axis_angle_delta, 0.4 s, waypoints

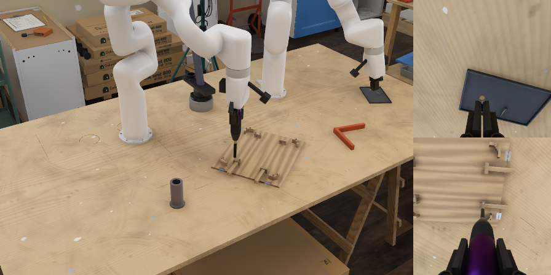R 420 -122 202, 0 1 -100, 59 -81 -1, 35. L 340 654 74, 12 15 -98, -96 27 -8, 2. Camera 1516 -924 983, -71 45 -54, 53 85 0

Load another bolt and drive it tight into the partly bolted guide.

right position: 0.0 0.0 -0.3; rotation: 0.37 -0.90 0.23 0.1; gripper: 0.0
left position: 6.3 -7.7 1.7; rotation: -0.74 -0.23 0.63 11.7; gripper: 0.0
